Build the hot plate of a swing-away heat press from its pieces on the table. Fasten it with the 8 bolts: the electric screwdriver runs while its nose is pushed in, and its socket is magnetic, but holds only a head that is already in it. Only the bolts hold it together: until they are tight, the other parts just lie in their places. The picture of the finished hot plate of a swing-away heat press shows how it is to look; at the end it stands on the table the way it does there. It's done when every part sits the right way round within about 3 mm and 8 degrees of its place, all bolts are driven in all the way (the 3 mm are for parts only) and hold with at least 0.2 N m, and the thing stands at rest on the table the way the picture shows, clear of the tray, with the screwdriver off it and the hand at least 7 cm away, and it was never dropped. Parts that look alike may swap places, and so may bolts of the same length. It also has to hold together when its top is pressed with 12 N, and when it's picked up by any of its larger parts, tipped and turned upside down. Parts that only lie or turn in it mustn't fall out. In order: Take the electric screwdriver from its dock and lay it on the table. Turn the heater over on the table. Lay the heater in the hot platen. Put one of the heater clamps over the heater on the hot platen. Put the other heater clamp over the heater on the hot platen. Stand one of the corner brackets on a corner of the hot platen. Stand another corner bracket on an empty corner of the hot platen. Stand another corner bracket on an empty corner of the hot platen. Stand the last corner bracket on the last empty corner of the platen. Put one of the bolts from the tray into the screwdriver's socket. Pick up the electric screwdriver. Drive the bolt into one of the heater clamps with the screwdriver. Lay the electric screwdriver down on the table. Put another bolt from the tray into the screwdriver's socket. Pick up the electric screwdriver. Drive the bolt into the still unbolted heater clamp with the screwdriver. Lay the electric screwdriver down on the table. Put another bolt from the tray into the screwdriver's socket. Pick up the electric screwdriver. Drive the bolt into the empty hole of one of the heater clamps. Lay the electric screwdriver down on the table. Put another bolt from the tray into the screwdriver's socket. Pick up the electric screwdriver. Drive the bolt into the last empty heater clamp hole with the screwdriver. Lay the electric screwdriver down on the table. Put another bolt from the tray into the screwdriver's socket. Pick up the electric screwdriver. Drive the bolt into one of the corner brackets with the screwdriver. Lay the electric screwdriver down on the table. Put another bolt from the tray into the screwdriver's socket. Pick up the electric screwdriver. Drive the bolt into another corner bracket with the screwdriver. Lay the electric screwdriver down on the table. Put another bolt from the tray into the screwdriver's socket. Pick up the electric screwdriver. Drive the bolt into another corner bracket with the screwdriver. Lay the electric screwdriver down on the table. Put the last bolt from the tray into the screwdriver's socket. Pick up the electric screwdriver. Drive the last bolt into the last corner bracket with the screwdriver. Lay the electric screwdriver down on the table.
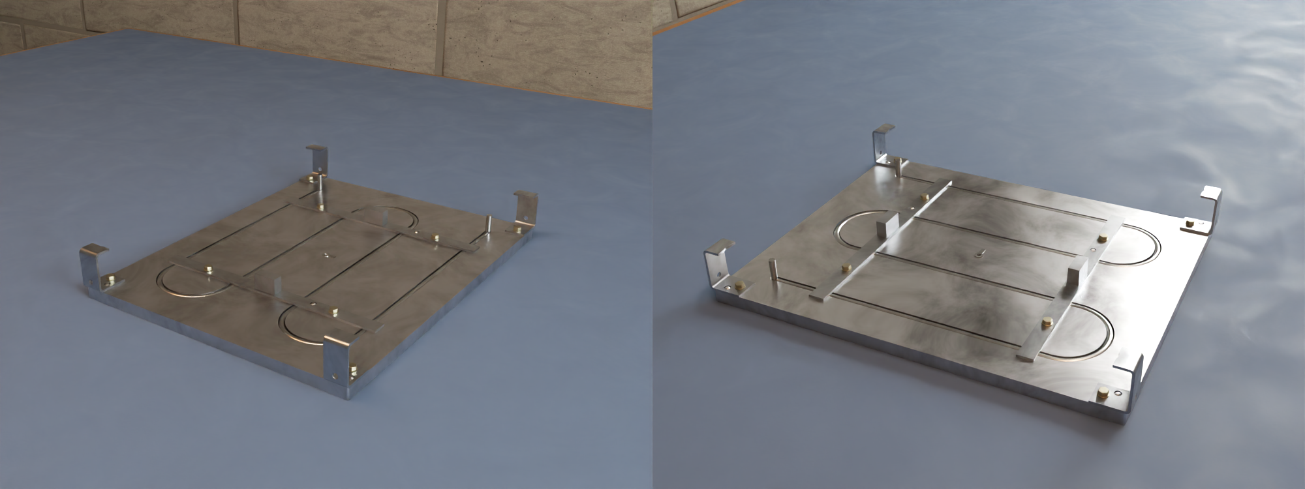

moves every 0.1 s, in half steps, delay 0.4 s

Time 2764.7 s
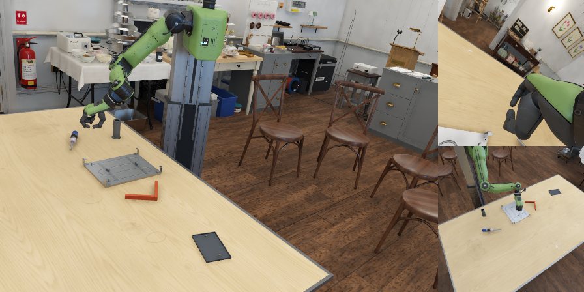C524 R388673640483598508409487461002t518534606i518559608m507543573r490540566e400623718

R516496491500496498500 B518500521
R533496473501490494500 B531501536
R546496459501488492500 B543502549
R550496458503486492500 B553503559
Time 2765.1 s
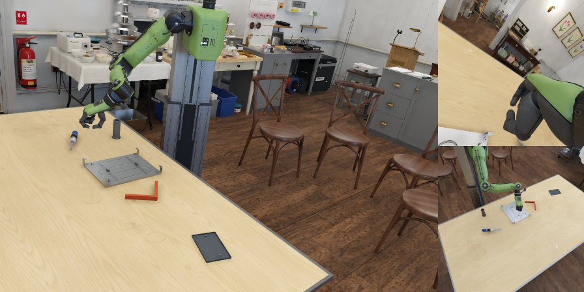C524 R388673640483598508409487461003t517534606i518560608m507543574r490540566e400623718

R546494467503486494500 B560503566
R538494480501490494500 B565504572
R530496489499492496500 B567505575
R524496492500494498500 B567505575
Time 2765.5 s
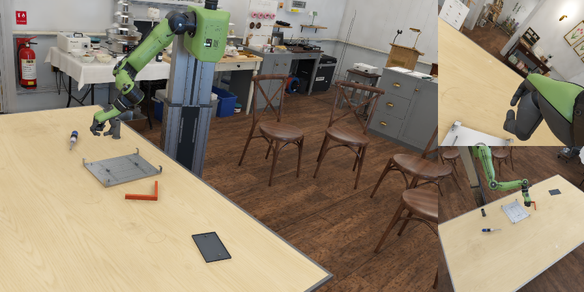C524 R409672618486599505415490448003t517534606i518560608m507543574r490540566e412624697

R513498498 B565504571
R497500504500502500500 B560504565
R483500507498504502500 B552503557
R472498511497506504500 B542502546
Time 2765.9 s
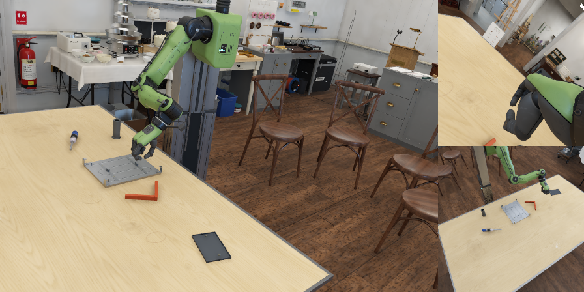C524 R461671576489599503433494426003t517534606i518560608m507543574r490540566e443627656

R460500511495510503500 B530501533
R449504512495512505500 B518501520
R441504510495514505500
R442504508495514505500
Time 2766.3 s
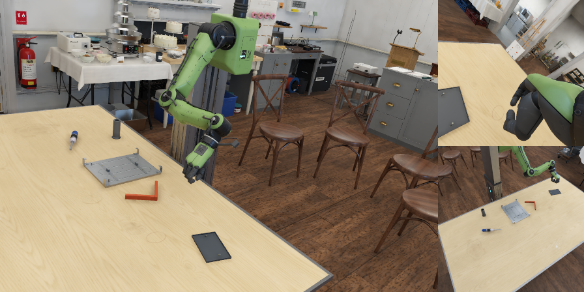C524 R509672550488599501448494415003t518534606i518560608m507543574r490540566e476626626

R454504506495510505500
R475504504497506504500
R494502501
hold
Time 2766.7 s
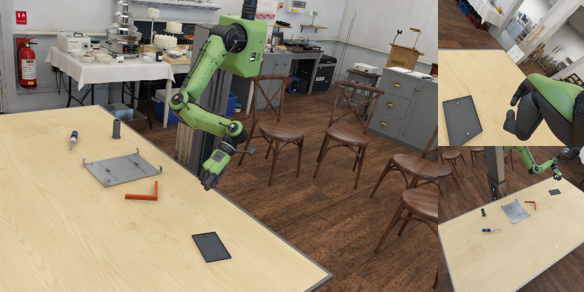C524 R517673545484599499447490416003t517534606i518560608m507543574r490540566e483624617

hold
R498498502
hold
hold
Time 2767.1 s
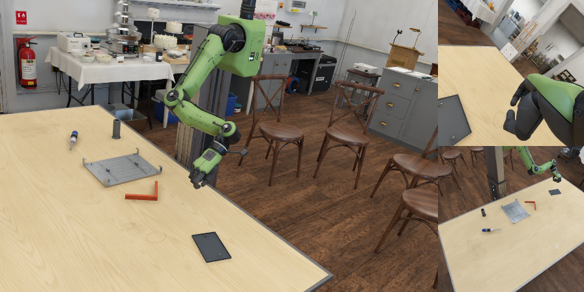C524 R510673546482598497443487419003t517534606i518560608m507543574r490540566e479623618

hold
hold
R500502500
R500512500e500514500
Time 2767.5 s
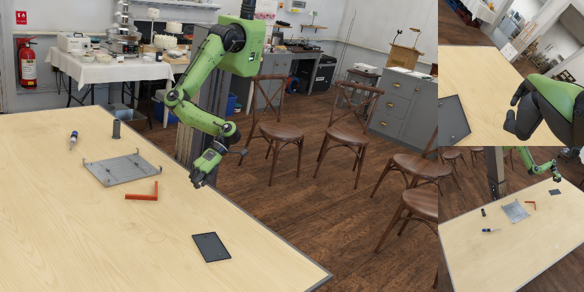C524 R510673546481598497443487419003t517534606i518560608m507543574r490540566e479623618

R500528500e500530500
R500542500e500544500
R502552500e500554500
R502562500e500564500
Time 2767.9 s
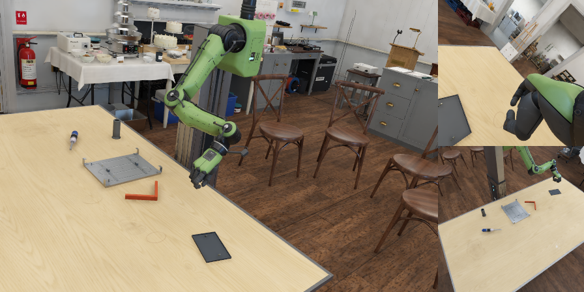C524 R510673546481598497443487419003t517534606i518560608m507543574r490540566e479623618

R502568500e500570500
R500568500e498576498
R502566500e495582495
R502562500e495582493
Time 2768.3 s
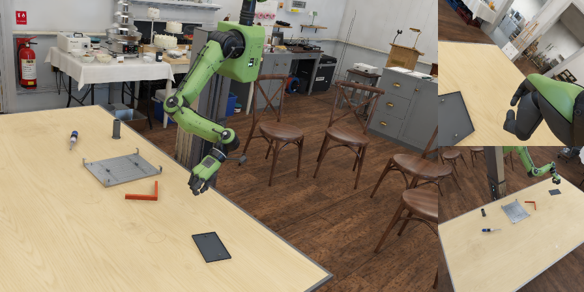C524 R510682546481598497443487419003t517534606i518560608m507543574r490540566e479631618

R502554500e493580493
R502540500e491570490
R502526500e491558490
R502512500e493540491
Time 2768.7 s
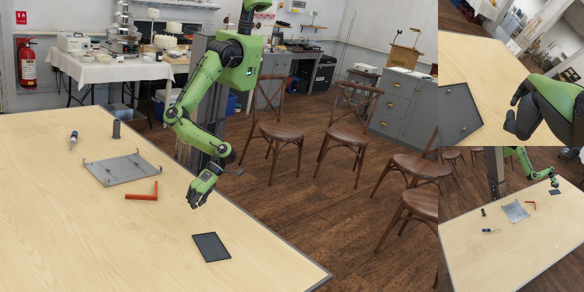C524 R510696546483599499443489419003t517534606i518560608m507543574r490540566e480642619

hold
hold
hold
hold
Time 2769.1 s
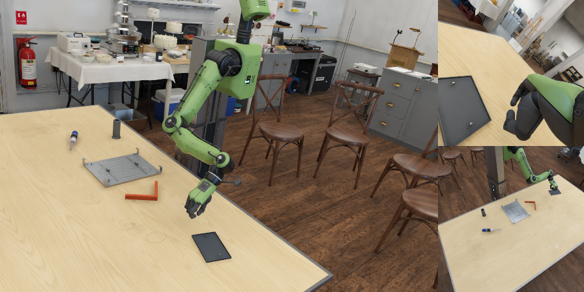C524 R510704546483598498443488419003t517534606i518560608m507543574r490540566e479652619

hold
hold
hold
hold
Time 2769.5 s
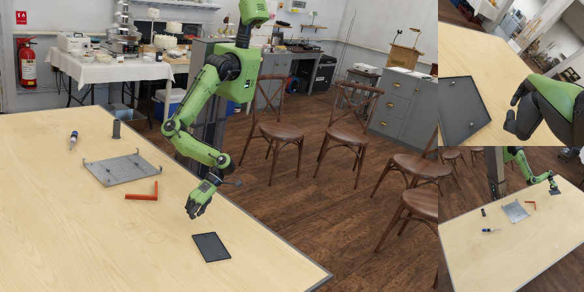C524 R510705546481598497443487419003t517534606i518560608m507543574r490540566e479654618

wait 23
R502504500
R506512501500498498500
R512524502501494494500
R516534503499492492500
R520540503500490490500
R522544504500490488500
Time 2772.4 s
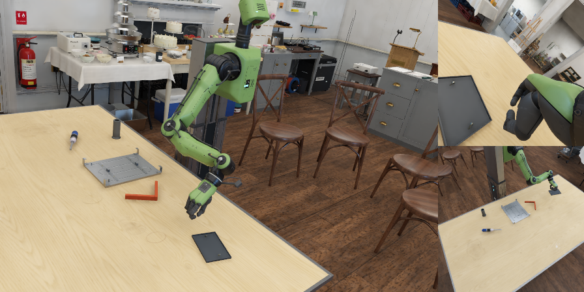C524 R510705546481598498443487419003t517534606i518560608m507543574r490540566e479654618

R522542504500490488500
R519538505500492490500
R517532505499494492500
R515524505499494492500
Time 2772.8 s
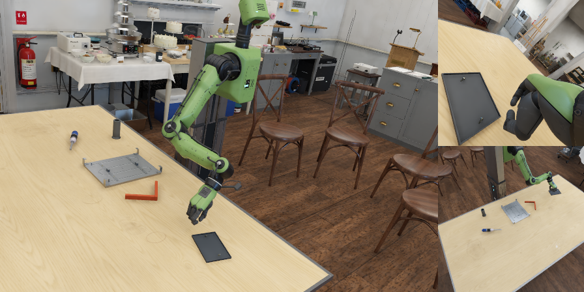C524 R513711546487599497447491416003t517534606i518560608m507543574r490540566e480656620

R511518504499496494500
R508514503501496496500
R506510501500498498500
hold
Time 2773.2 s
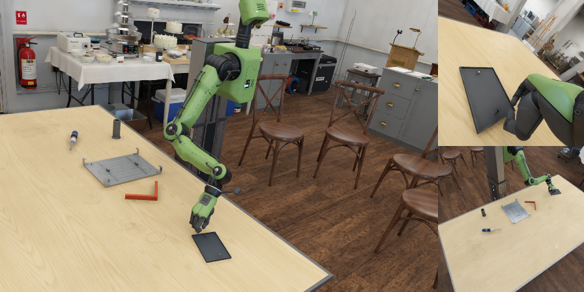C524 R517720547495600497451495413003t517534606i518560608m507543574r490540566e481659623

hold
hold
hold
hold
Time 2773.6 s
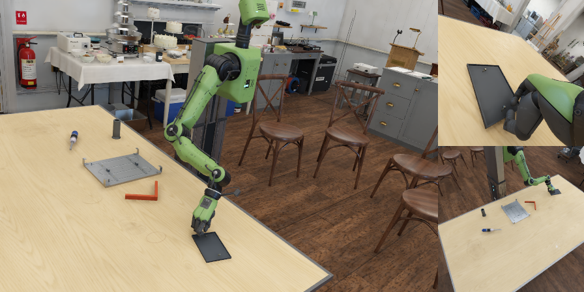C524 R519723547498600497454496411003t517534606i518560608m507543574r490540566e482660625

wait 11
R503502496500496500500
R505504493500494500500
R508508491500492500500
R508510491498490500500
R505510495498490500500
R502510498500494500500
R502508500
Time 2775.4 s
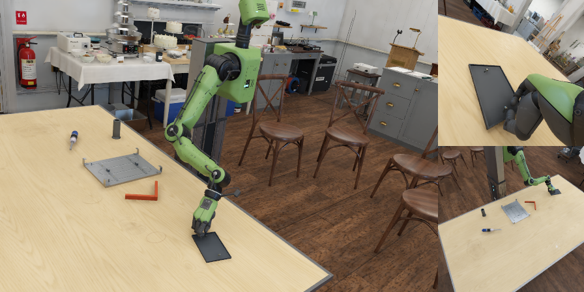C524 R520723547498600497456496410003t517534606i518560608m507543574r490540566e483660624

R502504500500498500500
Rt500499502
hold
hold
